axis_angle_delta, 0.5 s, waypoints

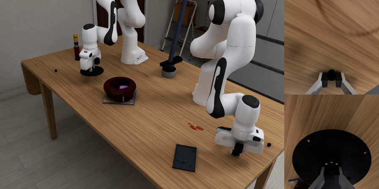R 459 -256 91, 1 0 -100, -87 -49 -1, 7. L 329 735 19, 0 0 -100, -50 87 0, 15. Camera 1236 1090 859, -57 -63 -53, -75 66 3

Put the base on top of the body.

right position: -1.2 10.6 4.4; rotation: 0.01 0.00 -1.00 35.3; gripper: 0.0
left position: 0.0 0.0 0.0; rotation: -0.18 0.92 -0.35 0.1; gripper: 1.0
